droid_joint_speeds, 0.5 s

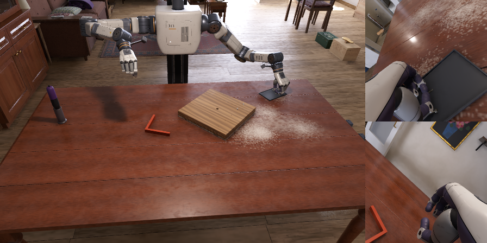R joints 107 62 -98 108 62 -46 46, 639 -241 268, 37 10 -93, 89 24 38, 4, tips 18 33 106, 18 61 108, 7 44 74, -10 40 66, -21 39 60. L joints -15 43 38 101 47 -73 -1, 410 602 -1, 0 0 -100, -95 -32 0, 0, tips 18 -41 106, 19 -54 107, 7 -44 67, -10 -41 59, -21 -40 54. Torso joints 594. Base. Camera 1732 -94 856, -78 6 -62, 7 100 0

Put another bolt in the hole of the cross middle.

[0.00, 0.00, 0.00, 0.00, 0.00, 0.00, 0.00, 0.95, 0.000, 0.000, 0.000, 0.000, 0.000, 0.000, 0.000, 0.000, 0.000, 0.000, 0.000, 0.000, 0.000, 0.000, 0.000, 0.01, 0.03, 0.02, 0.02, 0.02, -0.05, 0.02, 1.00, -0.002, 0.004, 0.002, -0.001, -0.004, 0.001, 0.000, 0.000, 0.000, 0.000, 0.002, 0.002, 0.000, 0.000, 0.000, 0.000, 0.000, 0.000, 0.000]
